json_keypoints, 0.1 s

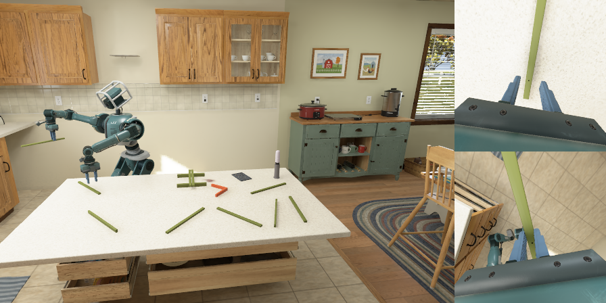R 431 -311 1013, 0 -1 -100, 0 -100 1, 17. L 504 345 835, 0 -2 -100, -99 15 0, 40. Base. Camera 1405 2114 1568, -78 -56 -29, -59 81 0
{"right": {"points": [431.3, -310.3, 1132.7, 431.3, -292.9, 1012.6, 431.3, -329.5, 1012.9]}, "left": {"points": [504.9, 347.0, 955.3, 475.0, 349.7, 835.3, 534.0, 340.7, 835.3]}, "base": [0.0, 0.0, 0.000]}

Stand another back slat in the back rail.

{"right": {"points": [431.2, -310.4, 1132.9, 431.3, -301.2, 1012.9, 431.4, -321.3, 1013.0]}, "left": {"points": [504.3, 349.4, 935.0, 473.7, 352.0, 815.2, 533.2, 347.3, 814.8]}, "base": [-0.2, 0.1, 0.000]}
